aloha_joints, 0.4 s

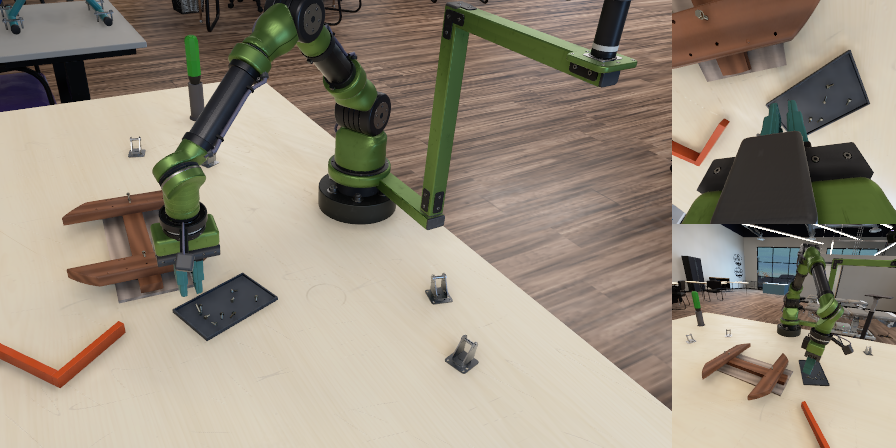R joints -27 39 0 90 -26 66 109, 422 182 51, -1 -14 -99, -99 10 0, 13. Camera 602 976 674, -42 -74 -54, -88 47 3
[-0.464, 0.681, -0.003, 1.565, -0.454, 1.148, 1.906, 0.14]

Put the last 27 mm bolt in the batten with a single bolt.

[-0.709, 0.895, -0.141, 1.309, -0.745, 1.540, 1.930, 0.14]
